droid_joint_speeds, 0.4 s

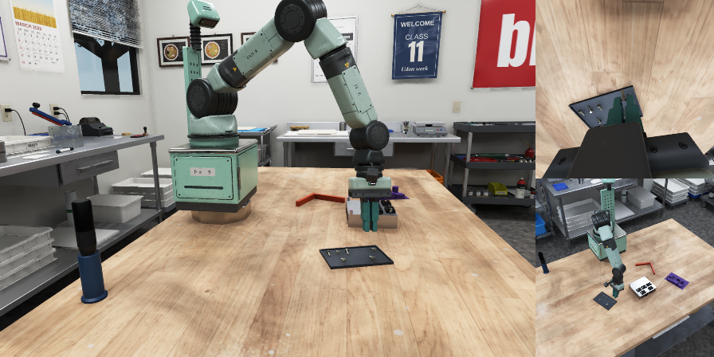R joints 29 55 18 105 -58 27 -67, 460 -196 58, 4 -17 -98, 98 19 0, 8. Camera 391 -1065 372, -21 95 -22, 98 21 -2

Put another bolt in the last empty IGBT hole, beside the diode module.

[-1.13, -0.03, -0.44, 0.04, -0.32, 0.44, 1.26, 1.00]
